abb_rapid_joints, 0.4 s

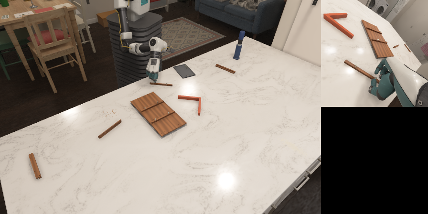R joints 19 18 97 -17 -92 61, 481 -432 25, 2 -4 -100, 40 -91 4, 6, tips 17 32 106, 18 63 106, 6 43 71, -10 40 63, -21 39 56. Torso joints 276. Base. Camera 1154 -1356 832, -42 61 -67, 83 56 -1
MoveAbsJ [18.8,18.2,96.9,-17.5,-92.5,61.1], vmax, fine, tool0;
g_MoveTo 6.1;
Set_thumb [17.4,32.0,105.5];
Set_index [17.9,63.0,106.3];
Set_middle [6.2,43.0,70.5];
Set_ring [-9.7,40.4,62.7];
Set_little [-20.7,39.2,56.1];
Set_torso [276.1];
Set_base [0.0,0.0,0.0];

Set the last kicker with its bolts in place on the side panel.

MoveAbsJ [23.0,13.8,86.0,-24.5,-85.5,63.8], vmax, fine, tool0;
g_MoveTo 2.9;
Set_thumb [17.4,32.8,105.5];
Set_index [18.1,61.2,107.2];
Set_middle [6.2,43.1,70.0];
Set_ring [-9.7,40.3,61.8];
Set_little [-21.0,39.8,56.4];
Set_base [0.1,-0.1,0.0];
